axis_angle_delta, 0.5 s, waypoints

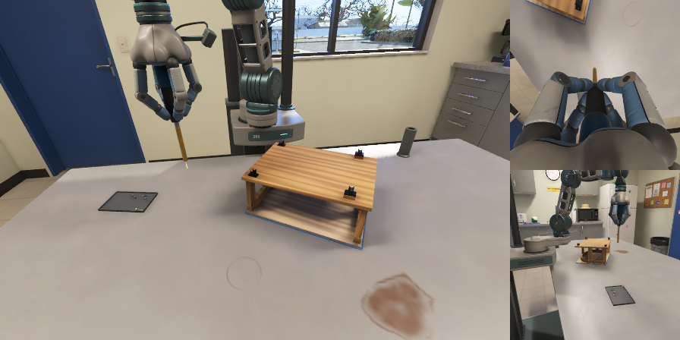R 514 -235 313, 0 0 -100, 49 -87 0, 17, tips 0 -18 155, 18 0 155, 0 18 155, -18 0 155. Base. Camera 1024 -125 448, -86 10 -51, 14 99 -4

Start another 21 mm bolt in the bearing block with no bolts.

position: 7.5 17.6 0.1; rotation: 0.01 -0.01 1.00 19.2; gripper: 0.2; thumb: 0.1 1.9 -1.1; index: -3.5 -0.1 -2.7; middle: 0.4 -3.0 -2.0; ring: 3.2 -0.1 -2.3
base: 0.0 0.0 0.0
